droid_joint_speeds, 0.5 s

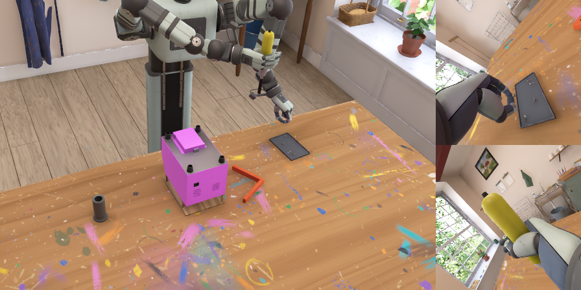R joints 133 9 44 96 -20 25 44, 557 155 480, 2 100 2, 100 -2 -1, 0, tips 12 46 97, 18 39 104, 4 34 101, -9 36 100. L joints 124 11 7 132 40 48 39, 439 299 94, 14 8 -99, -87 -47 -16, 0, tips 15 -34 90, 16 -45 91, 6 -37 53, -8 -36 47. Torso joints 724. Base. Camera 1753 -579 1218, -71 32 -63, 37 93 7

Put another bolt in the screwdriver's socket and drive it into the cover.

[0.00, 0.00, 0.00, 0.00, 0.00, 0.00, 0.00, 1.00, 0.000, 0.000, 0.000, 0.000, 0.000, 0.000, 0.000, 0.000, 0.000, 0.000, 0.000, 0.000, 0.15, 0.34, -0.25, 0.03, -0.84, 0.15, -1.25, 1.00, 0.000, 0.000, 0.000, 0.000, 0.000, 0.000, 0.000, 0.000, 0.000, 0.000, 0.000, 0.000, 0.000, 0.000, 0.000, 0.000]
